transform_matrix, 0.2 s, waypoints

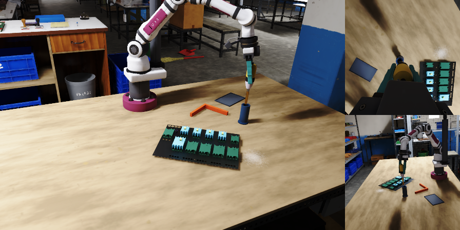R 352 375 213, 14 14 -98, 74 -67 1, 37. Camera 1222 -380 621, -80 37 -47, 41 91 2
matrix: 0.653 0.745 0.137 0.352 0.731 -0.667 0.142 0.375 0.197 0.008 -0.980 0.213; gripper: 0.037

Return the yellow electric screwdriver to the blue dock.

matrix: 0.659 0.740 0.136 0.345 0.723 -0.673 0.154 0.381 0.205 -0.003 -0.979 0.211; gripper: 0.001
